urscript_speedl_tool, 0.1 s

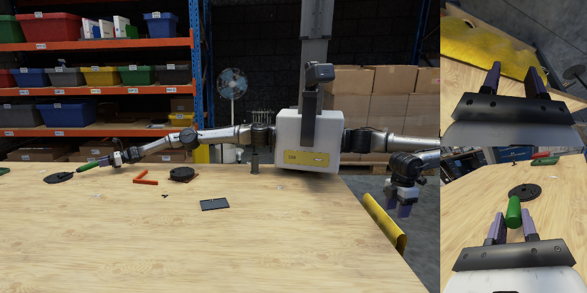R -648 517 1383, -92 9 -38, -38 0 93, 30. L 610 529 863, 0 100 0, 17 0 -98, 46. Base. Camera 583, -1 31 95, 100 3 0

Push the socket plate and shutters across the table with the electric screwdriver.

speedl(in_tool([-0.003, -0.008, -0.006, 0.19, 0.01, -0.04]), a=5) # right
rq_move(200) # right
speedl(in_tool([0.000, 0.000, 0.000, 0.00, 0.00, 0.00]), a=5) # left
rq_move(129) # left
set_base([0.000, 0.000, 0.00])
